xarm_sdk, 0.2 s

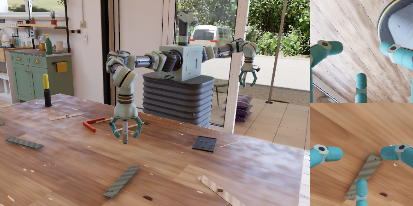R 211 -762 111, 0 0 -100, 99 14 0, 59, tips 0 -37 139, 33 19 140, -33 19 139. L 367 291 174, 0 0 -100, 0 -100 0, 60, tips 0 38 147, 33 -19 147, -33 -19 147. Base. Camera 822 -1451 536, -54 79 -29, 82 58 3
right.set_servo_cartesian([211.2, -762.3, 110.5, 179.9, 0.0, 98.1])
right.set_gripper_position(353)
right.move_thumb(0.0, -36.9, 138.6)
right.move_index(32.7, 18.9, 139.5)
right.move_middle(-32.7, 19.2, 139.4)
left.set_servo_cartesian([367.5, 290.9, 173.8, 180.0, -0.2, 0.0])
left.set_gripper_position(359)
left.move_thumb(0.0, 37.9, 146.9)
left.move_index(32.9, -19.0, 146.7)
left.move_middle(-32.9, -19.0, 146.7)
base.move(0.0, 0.0, 0.0)

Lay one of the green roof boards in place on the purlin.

right.set_servo_cartesian([211.3, -761.9, 111.0, 179.9, 0.1, 98.1])
right.move_thumb(0.0, -36.2, 137.9)
right.move_index(32.7, 18.8, 139.6)
right.move_middle(-32.7, 19.1, 139.5)
left.set_servo_cartesian([367.6, 291.3, 173.6, 179.9, -0.1, 0.0])
left.set_gripper_position(361)
left.move_thumb(0.0, 38.1, 147.1)
left.move_index(33.3, -19.4, 146.9)
left.move_middle(-33.3, -19.4, 146.9)
base.move(-3.9, -7.1, 2.6)
